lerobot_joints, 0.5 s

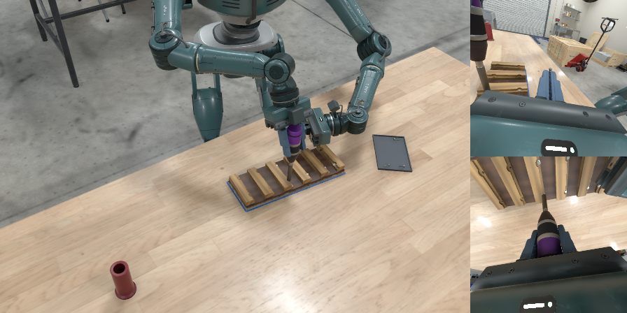R joints 80 12 -79 72 -117 77 -140, 609 -4 154, 38 14 -91, -33 94 0, 36. L joints 44 31 -62 72 -36 59 -99, 482 10 99, -8 -99 -8, -100 8 0, 2. Torso joints 355. Base. Camera 1403 -338 949, -70 16 -70, 22 98 1
{"right_j1.pos": 79.9, "right_j2.pos": 12.2, "right_j3.pos": -78.8, "right_j4.pos": 71.6, "right_j5.pos": -117.3, "right_j6.pos": 76.6, "right_j7.pos": -140.2, "right_grip.pos": 33, "left_j1.pos": 44.3, "left_j2.pos": 30.7, "left_j3.pos": -61.6, "left_j4.pos": 72.4, "left_j5.pos": -36.1, "left_j6.pos": 59.5, "left_j7.pos": -99.1, "left_grip.pos": 2, "t1.pos": 355.2, "forward.pos": 0.0, "left.pos": 0.0, "turn_left.pos": 0.0}

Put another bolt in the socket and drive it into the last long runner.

{"right_j1.pos": 83.6, "right_j2.pos": 12.8, "right_j3.pos": -75.5, "right_j4.pos": 75.3, "right_j5.pos": -115.5, "right_j6.pos": 83.0, "right_j7.pos": -138.5, "right_grip.pos": 0, "left_j1.pos": 44.3, "left_j2.pos": 30.8, "left_j3.pos": -61.6, "left_j4.pos": 72.7, "left_j5.pos": -36.1, "left_j6.pos": 59.3, "left_j7.pos": -99.0, "left_grip.pos": 4, "t1.pos": 354.1, "forward.pos": 0.0, "left.pos": 0.1, "turn_left.pos": 0.0}
